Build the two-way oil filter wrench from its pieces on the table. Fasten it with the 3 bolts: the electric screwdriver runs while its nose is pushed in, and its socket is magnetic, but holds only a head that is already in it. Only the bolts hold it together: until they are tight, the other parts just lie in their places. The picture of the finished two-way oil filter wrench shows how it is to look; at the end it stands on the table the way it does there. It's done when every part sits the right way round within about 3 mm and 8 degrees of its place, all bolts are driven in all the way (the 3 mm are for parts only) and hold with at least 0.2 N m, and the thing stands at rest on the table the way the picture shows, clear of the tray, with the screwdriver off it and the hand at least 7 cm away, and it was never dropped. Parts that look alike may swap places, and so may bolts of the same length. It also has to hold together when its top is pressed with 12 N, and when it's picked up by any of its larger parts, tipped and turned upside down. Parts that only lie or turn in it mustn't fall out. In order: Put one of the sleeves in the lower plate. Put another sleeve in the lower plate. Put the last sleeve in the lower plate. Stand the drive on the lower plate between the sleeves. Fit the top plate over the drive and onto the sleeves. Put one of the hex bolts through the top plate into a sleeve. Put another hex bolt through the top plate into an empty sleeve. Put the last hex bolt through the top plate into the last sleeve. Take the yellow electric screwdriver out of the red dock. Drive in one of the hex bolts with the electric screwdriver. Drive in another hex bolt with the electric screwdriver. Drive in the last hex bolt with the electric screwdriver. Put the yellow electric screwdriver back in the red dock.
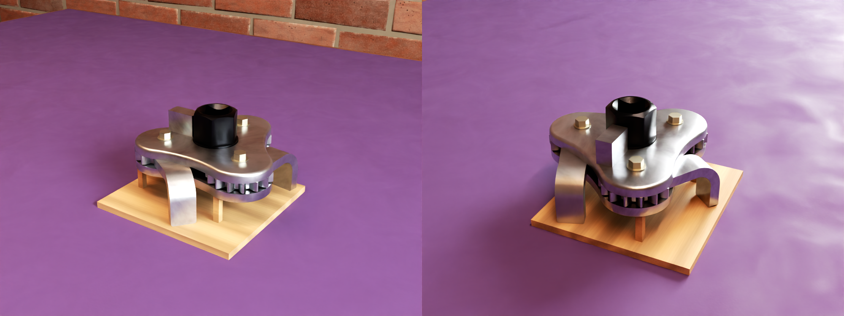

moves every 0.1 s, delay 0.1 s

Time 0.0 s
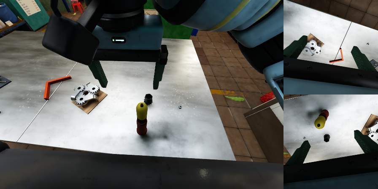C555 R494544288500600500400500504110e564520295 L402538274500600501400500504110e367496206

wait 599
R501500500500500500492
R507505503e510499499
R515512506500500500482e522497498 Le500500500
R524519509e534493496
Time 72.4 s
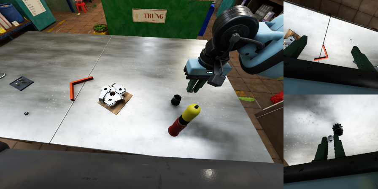C555 R550578310501600500400501504016e616538277 L401538274499600501400499504110e365496206

B500537500
B499538500
B499538500
B500539500
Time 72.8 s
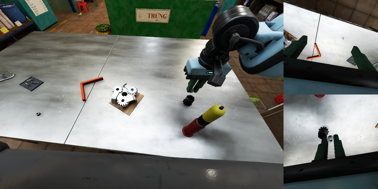C555 R550578310501600500400501504016e616538277 L402538274499600501400499504110e365496206

B500539500
B499540500
B499540500
B500541500
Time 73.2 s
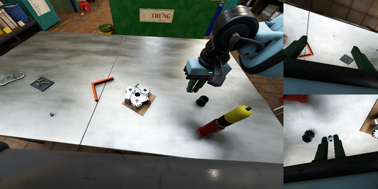C555 R550578310501600500400501504016e616538277 L402538274500600501400499504110e365496206

B500541500
B500540500
B499540500
B499539500
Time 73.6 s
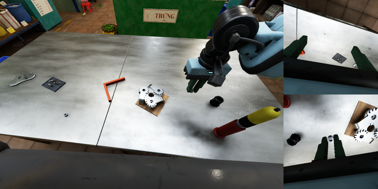C555 R550578310501600500400501504016e616538277 L402538274500600501400500504110e365496206

B499539500
B500538500
B500538500
R500500500 B500537500
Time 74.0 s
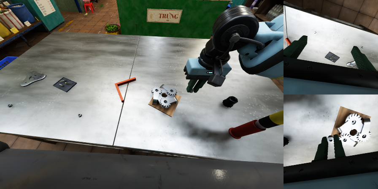C555 R550578310501600500400501504016e618538277 L402538274500600501400500504110e367496206

B499536500
B499534500
B500533499
B500532499
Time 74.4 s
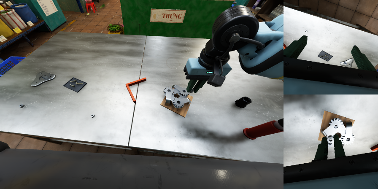C555 R550578310501600500400501504016e616538277 L402538274500600501400500504110e365496206

B500531500
B499529501
B499527500
B500526500
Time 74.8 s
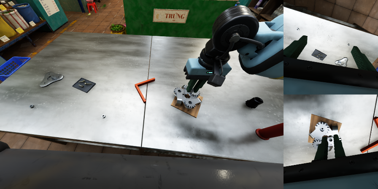C555 R550578310501600500400501504016e617538277 L402538274500600501400500504110e366496206

B500524500
B500522500
B500520500
B500518500
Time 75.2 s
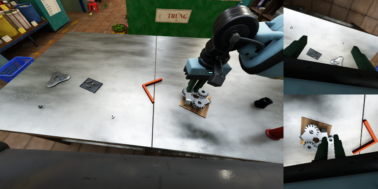C555 R550578310501600500400501504016e618538277 L402538274500600501400500504110e367496206

B500516500
B500514500
B499512500
B499510500
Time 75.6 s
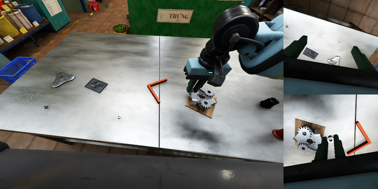C555 R550578310501600500400501504016e617538277 L402538274500600501400500504110e366496206

B500507500
B500505500
hold
hold
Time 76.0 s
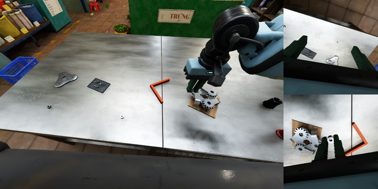C555 R550578310501600500400501504016e618538277 L402538274500600501400500504110e367496206

hold
hold
hold
hold
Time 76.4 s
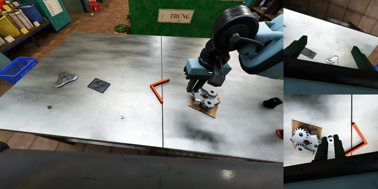C555 R550578310501600500400501504016e618538277 L402538274500600501400500504110e367496206

hold
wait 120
R507501502501500500500
R517502506503500500500
R527505510504500500500
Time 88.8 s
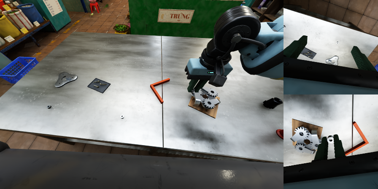C555 R554578311501600502400501504016e620538275 L402538274500600501400500504110e367496206

R535507513505500500500
R540510516506500500500
R543513517507500500500
R545517517507500499500
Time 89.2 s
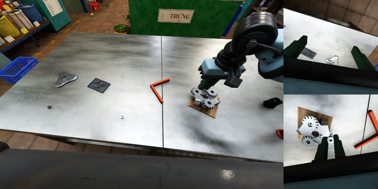C555 R570583318500599510400500504016e629541265 L402538274500600501400500504110e367496206

R544520517507500499500
R541522516506500500500
R537522513504500500500
R527521509e507502487
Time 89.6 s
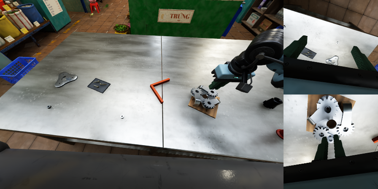C555 R586591324501598518400500504016e635543257 L402538274500600501400500504110e367496206

R515521506
R507515503
R502507500
hold
